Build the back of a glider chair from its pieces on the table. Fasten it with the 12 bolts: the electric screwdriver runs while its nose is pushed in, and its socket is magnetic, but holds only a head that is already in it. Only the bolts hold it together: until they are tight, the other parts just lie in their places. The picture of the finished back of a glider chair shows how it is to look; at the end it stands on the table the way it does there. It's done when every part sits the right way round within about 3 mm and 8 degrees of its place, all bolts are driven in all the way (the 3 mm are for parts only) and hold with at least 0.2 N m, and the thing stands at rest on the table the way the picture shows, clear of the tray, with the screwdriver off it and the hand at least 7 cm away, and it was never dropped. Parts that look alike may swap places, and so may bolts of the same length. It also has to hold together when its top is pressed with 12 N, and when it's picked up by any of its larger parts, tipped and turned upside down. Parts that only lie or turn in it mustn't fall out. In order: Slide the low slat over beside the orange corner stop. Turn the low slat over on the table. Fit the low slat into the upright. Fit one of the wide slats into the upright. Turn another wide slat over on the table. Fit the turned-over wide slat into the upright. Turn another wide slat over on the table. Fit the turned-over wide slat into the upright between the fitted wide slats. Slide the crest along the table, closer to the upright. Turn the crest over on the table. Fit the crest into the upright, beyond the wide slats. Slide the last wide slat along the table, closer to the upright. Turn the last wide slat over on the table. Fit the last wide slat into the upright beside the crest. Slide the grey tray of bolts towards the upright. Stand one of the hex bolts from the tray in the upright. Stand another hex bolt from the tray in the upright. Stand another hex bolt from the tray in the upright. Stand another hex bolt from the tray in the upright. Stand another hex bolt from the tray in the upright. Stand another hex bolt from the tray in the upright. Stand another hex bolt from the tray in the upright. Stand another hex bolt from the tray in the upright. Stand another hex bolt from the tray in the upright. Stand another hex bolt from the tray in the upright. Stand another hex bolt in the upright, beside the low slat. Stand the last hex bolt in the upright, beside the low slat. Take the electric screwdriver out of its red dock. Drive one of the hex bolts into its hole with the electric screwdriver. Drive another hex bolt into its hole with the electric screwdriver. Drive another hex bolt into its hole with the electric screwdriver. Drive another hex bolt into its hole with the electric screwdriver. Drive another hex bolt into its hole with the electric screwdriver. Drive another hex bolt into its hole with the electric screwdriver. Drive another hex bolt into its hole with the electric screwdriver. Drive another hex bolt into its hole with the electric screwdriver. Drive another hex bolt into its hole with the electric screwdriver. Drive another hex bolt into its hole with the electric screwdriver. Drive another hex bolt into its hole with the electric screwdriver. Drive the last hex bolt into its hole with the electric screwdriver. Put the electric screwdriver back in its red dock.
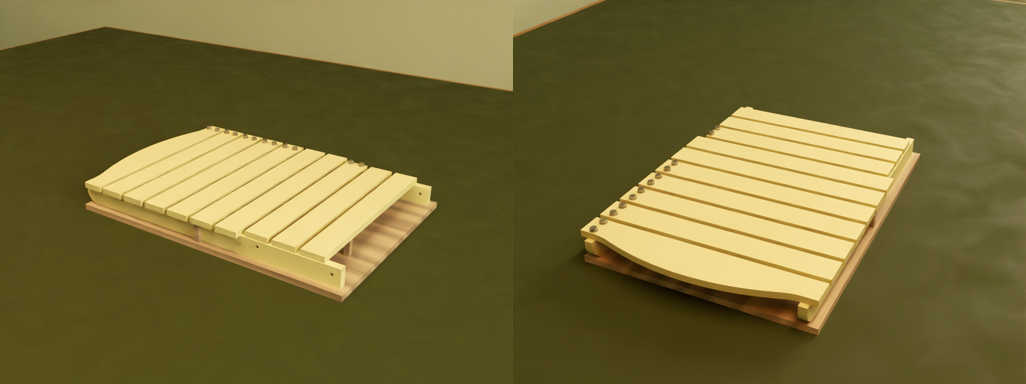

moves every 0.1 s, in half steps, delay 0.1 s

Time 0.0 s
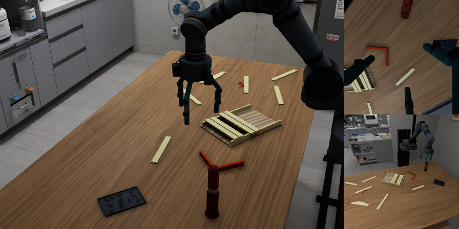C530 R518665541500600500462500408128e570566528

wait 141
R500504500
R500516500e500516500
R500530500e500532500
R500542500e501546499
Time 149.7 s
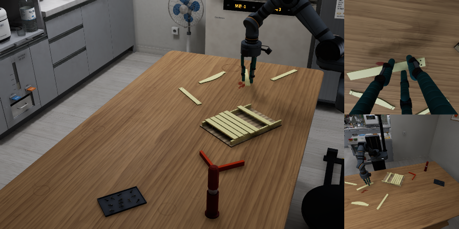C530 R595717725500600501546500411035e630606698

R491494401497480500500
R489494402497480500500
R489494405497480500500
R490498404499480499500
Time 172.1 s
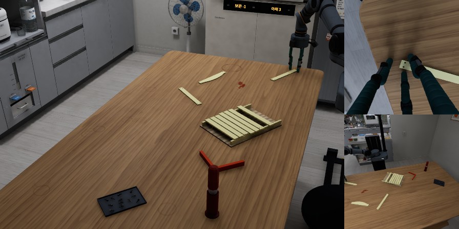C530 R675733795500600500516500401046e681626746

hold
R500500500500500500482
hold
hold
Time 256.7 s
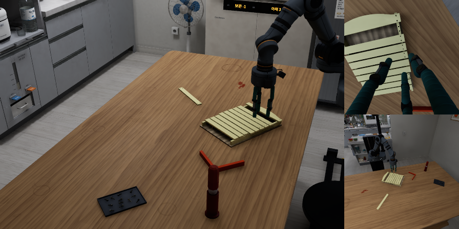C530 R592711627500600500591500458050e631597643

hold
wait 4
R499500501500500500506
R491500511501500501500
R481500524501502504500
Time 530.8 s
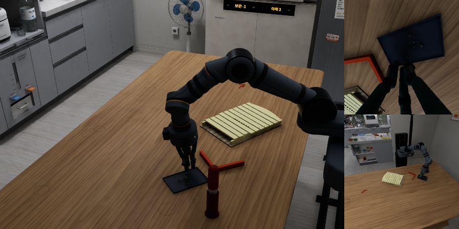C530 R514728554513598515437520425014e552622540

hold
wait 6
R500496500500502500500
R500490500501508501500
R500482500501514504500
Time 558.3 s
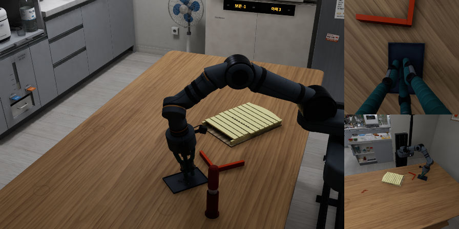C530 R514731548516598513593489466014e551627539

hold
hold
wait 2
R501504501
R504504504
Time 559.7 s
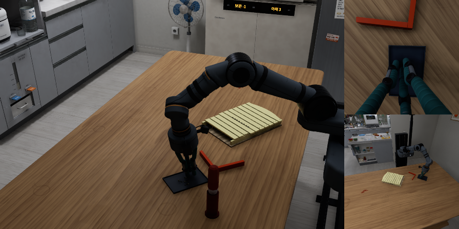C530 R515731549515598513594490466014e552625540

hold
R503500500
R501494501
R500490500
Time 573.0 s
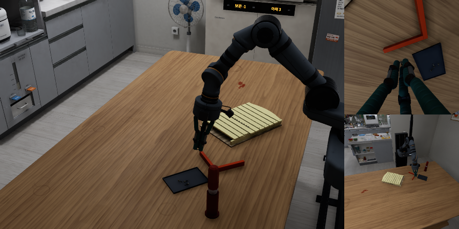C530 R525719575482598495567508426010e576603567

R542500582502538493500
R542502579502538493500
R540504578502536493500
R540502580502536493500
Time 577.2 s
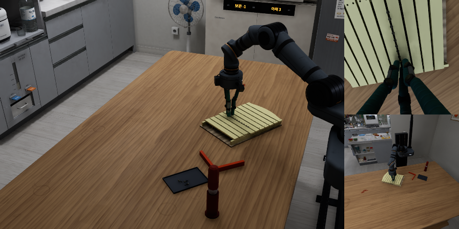C530 R562725649502600498457499410010e592622610

R500506500
R500504500
hold
R500502500
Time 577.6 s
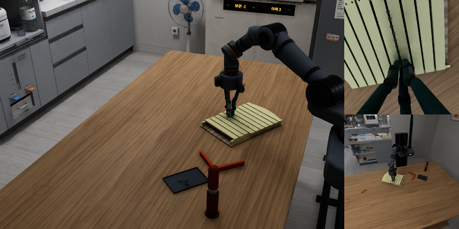C530 R563726649502600498457499410010e592622610

R500500500500500500504
R500500500
hold
hold
hold
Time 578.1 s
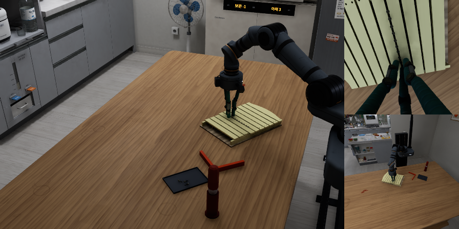C530 R563726649502600498457499410014e592622610

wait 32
R500498500
R499490499
R496482496500502500500
R492480483501508501500
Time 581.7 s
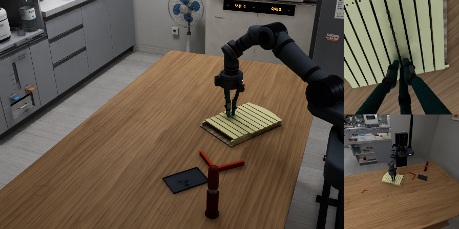C530 R562725649502600498457499410014e592622610

R484480466503516503500
R475482447504522502500
R467488430504530502500
R463494417504534502500
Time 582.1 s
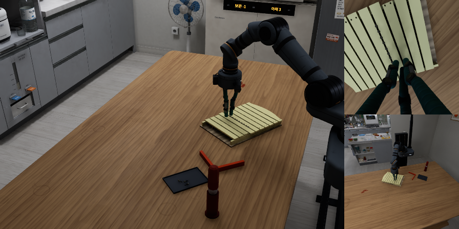C530 R558721641500600501445501416014e591615604

R461496415506536503500
R461496415506536503500
R461496415506536500500
R458496415506536500500
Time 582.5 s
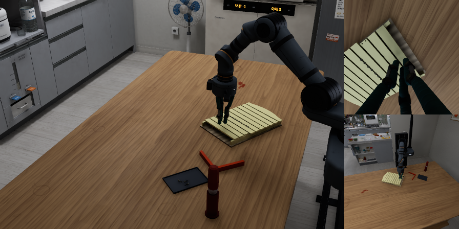C530 R550720622498600505425502434014e585608590

R457498414506536500500
R460498414506536500500
R461498415506536500500
R461498415504536499500
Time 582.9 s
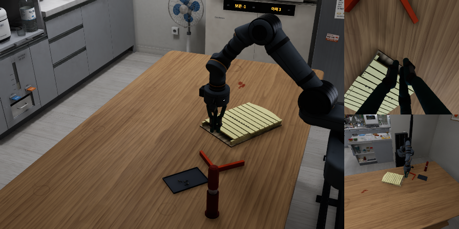C530 R541719604500599510410505457014e577605575

R463500417506536497500
R461500418506536497500
R461500415506536497500
R461498415506536497500
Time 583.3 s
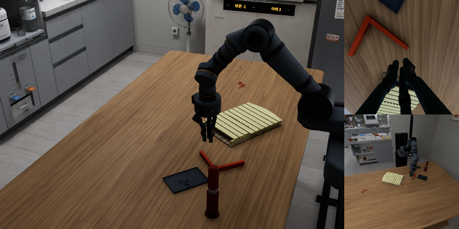C530 R533719586505599514402508482014e569605561

R460498414506536497500
R461500415506536497500
R463502417506536497500
R466504417506534497500
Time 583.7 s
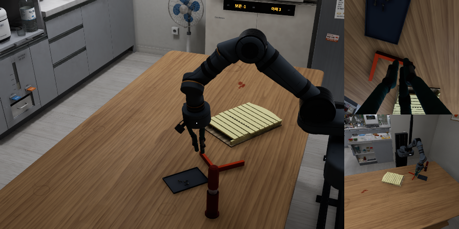C530 R524719567512598516401510510014e562609547

R467508418504534496500
R467516424504532496500
R471526431504528496500
R479530446503522497500
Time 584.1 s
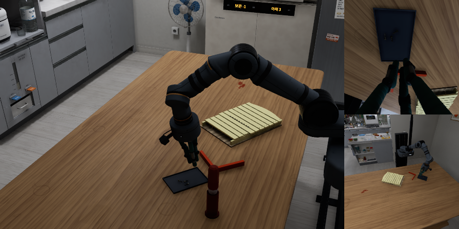C530 R517721550519597516407512535014e554616535

R485526464501514499500
R491518481500508500500
hold
hold
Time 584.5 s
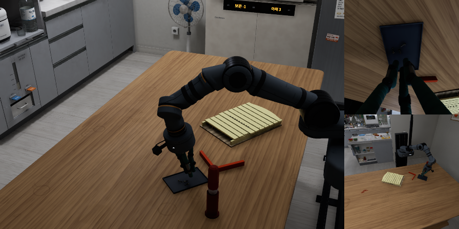C530 R514726543522596515411513544014e549625530

hold
hold
hold
hold
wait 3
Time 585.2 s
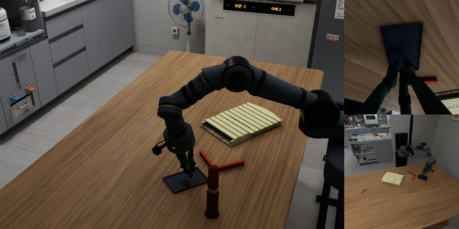C530 R514726543521597515411513544014e549625530

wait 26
R500502500499494501500
R497502500497488500500
R499502499494480497500
R499502499494472497500
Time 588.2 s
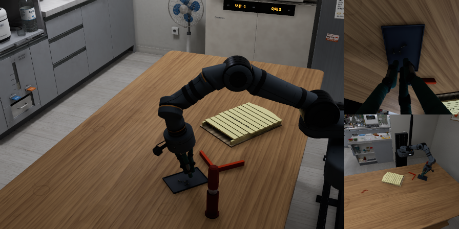C530 R514726543521597515408514538014e549624530

R500502500492468497500
R500502500492466497500
R500502503492464497500
R499502501492464497500
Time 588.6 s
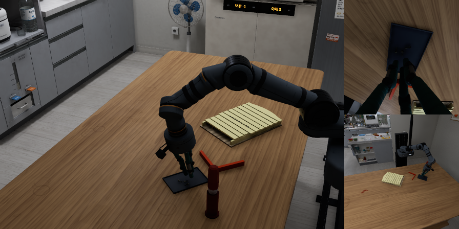C530 R514727543519597514402518513014e550624531

R497502500492464497500
R499504499492464497500
R500502500492466497500
R500502500492466497500
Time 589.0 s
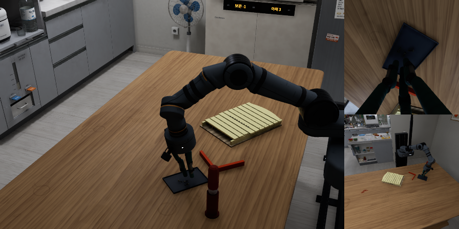C530 R514727543518597513403520485014e550623532

R500502500492464497500
R500504500493464496500
R500504500493468496500
R500504500493470498500
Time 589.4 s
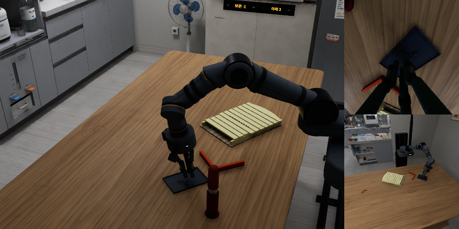C530 R514728543517598512411521459014e550623533

R500506500494478500500
R500510500496486498500
R499512499
R499510499500498500500
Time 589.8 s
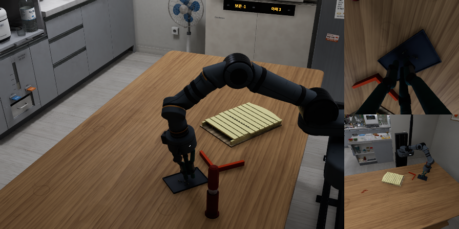C530 R514730543517598511418520446014e550623533

R500506500
R500504500
R500504500
hold
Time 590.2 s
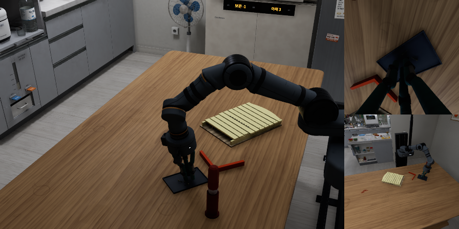C530 R514731543516598511418520446014e549624533

R501504501
hold
R500504503
R500504506
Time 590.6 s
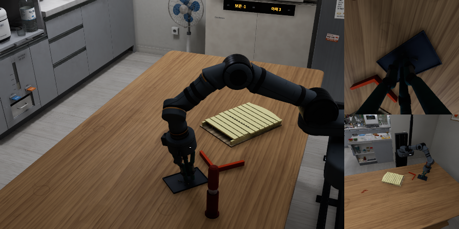C530 R514731543516598511418520446014e550624533

R501504507
R504504510
R504504510
R503504511
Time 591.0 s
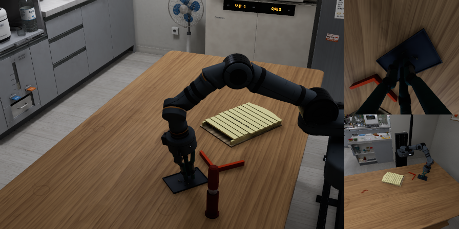C530 R514731544516598511418519445014e550624534

R503504511
R504504510
R501504507
R501504504
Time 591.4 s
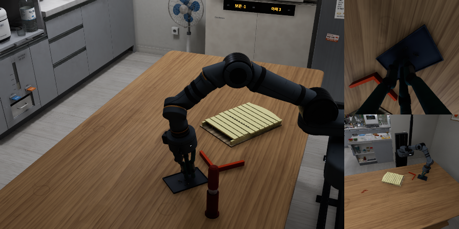C530 R514731546516598511418519445014e550624535

hold
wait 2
R501502501
R501498501
R501494501
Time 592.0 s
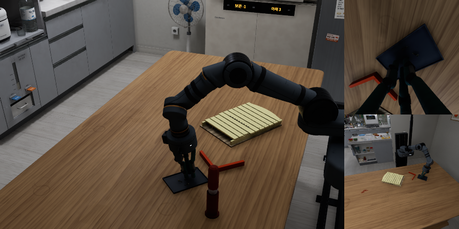C530 R514731546516598511418520446014e550624535

R500488503
R499486501
R500490500
R499494499
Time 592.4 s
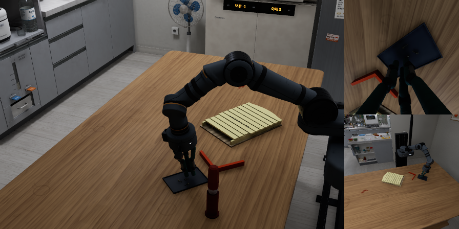C530 R514728547516598511418520446014e551623535

hold
hold
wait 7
R500494500500504500500
R500488500501510501500
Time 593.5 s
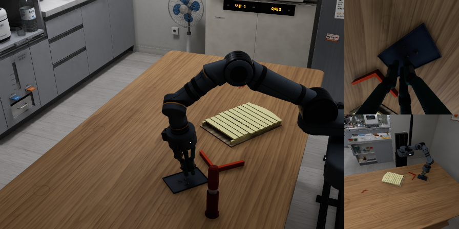C530 R514728546516598511418520446014e551622535

R500478500503518503500
R503470500504526504500
R503468500507532504500
R501472501507536504500
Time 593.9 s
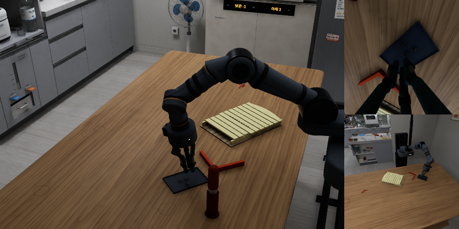C530 R514723546516598511412519457014e552619535

R501482501507536504500
R501490501507536504500
R501498501508536503500
R501500501508536503500
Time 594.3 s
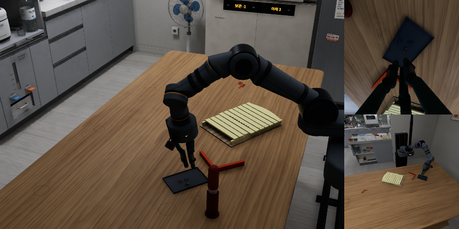C530 R515719547515598512403517483014e554616534

R501502501507538502500
R501502501507538502500
R501508501508536503500
R503516500510536502500
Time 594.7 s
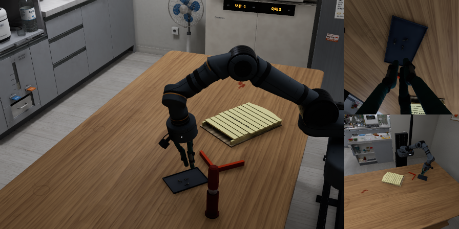C530 R515719547517598513402516512014e553618534

R503524500508534500500
R500528500507530499500
R500524500506524500500
R501516499504516502500
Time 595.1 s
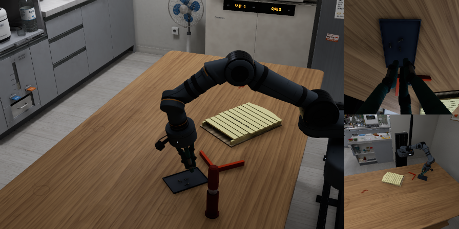C530 R515724547520597514408514538014e551622533

R501508499503508500500
hold
R499500501500500500500
hold
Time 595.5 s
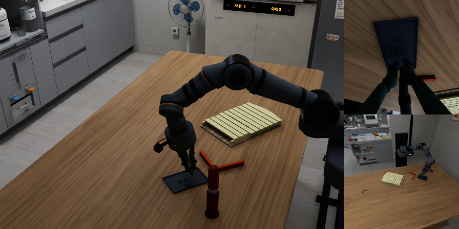C530 R516726547522596515412513545014e550624532

hold
hold
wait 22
R499502499
R494504497
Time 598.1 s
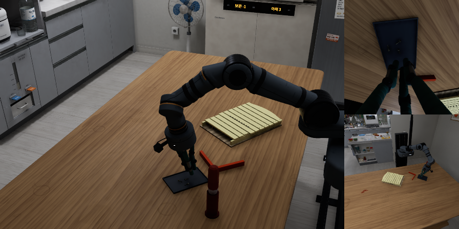C530 R515726547522597515412513545014e550624532

R492510494
R487516493500498500500
R486518491
R486516491
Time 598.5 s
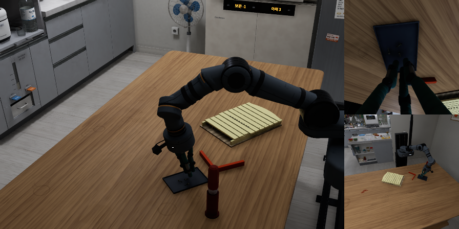C530 R514728546522597515411513545014e548627532

R492516494
R494514497
R496512498
R499508499499498501500
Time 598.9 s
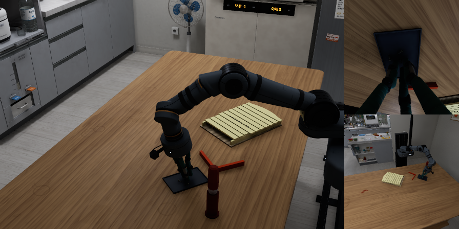C530 R512732545522596515411513544014e547631531

R500506500
hold
hold
R501504501500500500495
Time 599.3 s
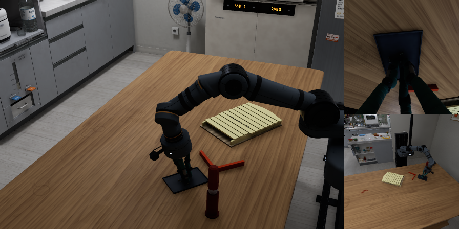C530 R512733544521597515411513543014e547631531

hold
hold
R500502500
hold
hold
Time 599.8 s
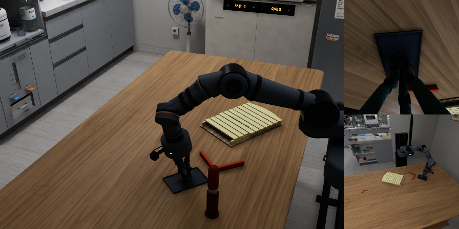C530 R512733545521597515411513543009e547631531

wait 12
R500500500
R500498500
R500492500
R503480503
R505466511500496500500
R511452526499490501500
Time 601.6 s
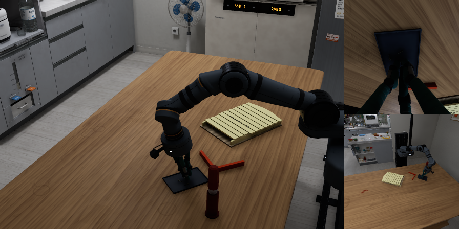C530 R512730545521597515411513543009e547629531

R519448543497482503500
R528454562497474503500
R533470573497470503500
R535486580497468503500
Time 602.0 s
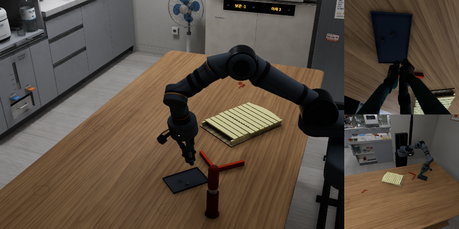C530 R517720555516597516405511528009e553618536

R536496584496466504500
R536498587494464503500
R536498587494464503500
R534502586494464503500
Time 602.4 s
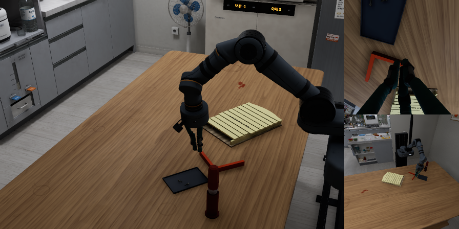C530 R524719574509598516400509502009e561610548

R536502584496464501500
R539502585494464500500
R539500585493464501500
R540502586493466501500
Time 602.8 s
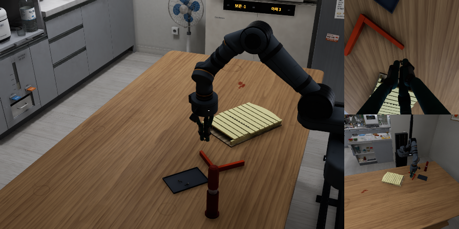C530 R532719592504599513403507475009e568607562

R539504587493466501500
R537502586494464500500
R536502584494464500500
R537502583494464500500
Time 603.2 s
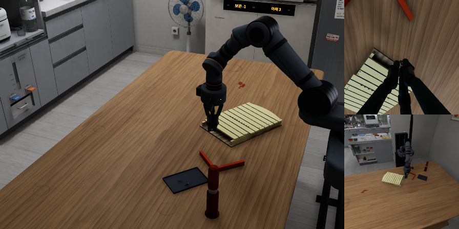C530 R540720611500600509413505450009e575607577

R539504585494464500500
R539502587494464500500
R539502587494464500500
R540502589494464500500
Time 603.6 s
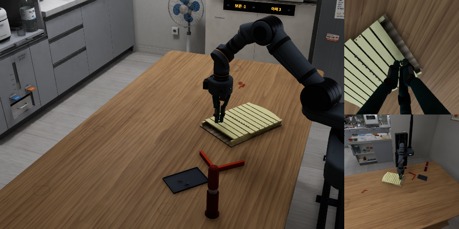C530 R549720630499600504430502429009e583611592

R539504585496464498500
R535508577496466498500
R527510560496472498500
R519508543499480499500
